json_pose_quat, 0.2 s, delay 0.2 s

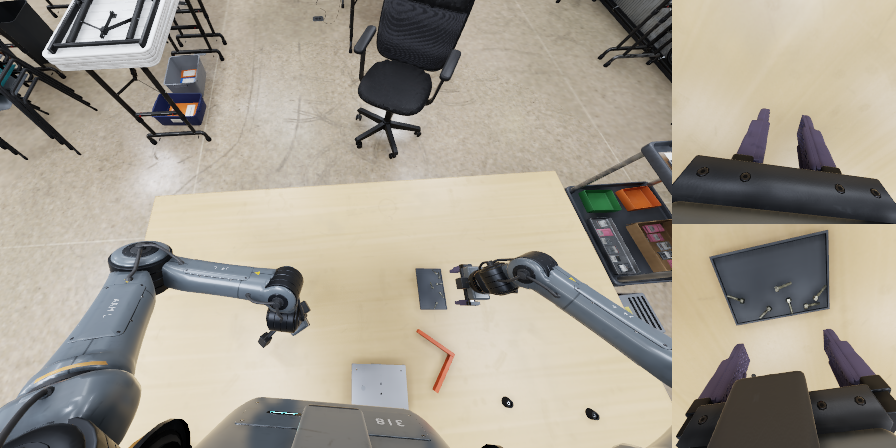R 322 -407 76, 0 0 -100, 100 6 0, 94. L 198 121 97, -1 -1 -100, 81 59 -1, 36. Base. Camera 216 4 868, 36 2 -93, 7 -100 0
{"right": {"position": [0.322, -0.407, 0.076], "rotation": [0.001, 0.685, 0.729, 0.001], "gripper": 0.094}, "left": {"position": [0.198, 0.121, 0.097], "rotation": [0.001, -0.451, -0.892, 0.005], "gripper": 0.036}, "base": [0.000, 0.000, 0.000]}

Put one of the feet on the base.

{"right": {"position": [0.323, -0.407, 0.097]}, "left": {"position": [0.197, 0.121, 0.097]}}
